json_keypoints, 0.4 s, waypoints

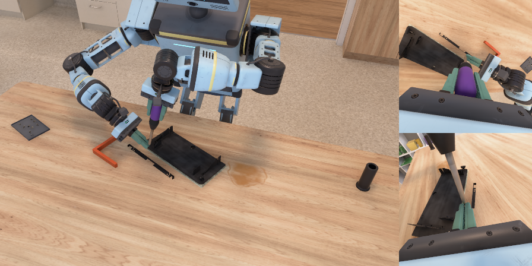R 489 -83 76, 14 83 -54, 98 -17 0, 2. L 499 -29 237, -4 -25 -97, 0 -97 25, 34. Base. Camera 1341 382 942, -73 -22 -65, -30 95 1
{"right": {"points": [471.7, -182.1, 141.4, 478.5, -80.8, 76.4, 499.7, -84.6, 76.3]}, "left": {"points": [504.1, 0.9, 353.3, 498.9, -55.2, 243.9, 498.7, -2.6, 230.5]}, "base": [0.0, 0.0, 0.000]}

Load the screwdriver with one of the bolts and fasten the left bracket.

{"right": {"points": [471.5, -182.4, 142.7, 479.1, -81.1, 78.0, 498.8, -84.6, 78.0]}, "left": {"points": [503.5, -0.5, 347.3, 498.1, -52.3, 236.8, 497.9, -8.5, 225.5]}}
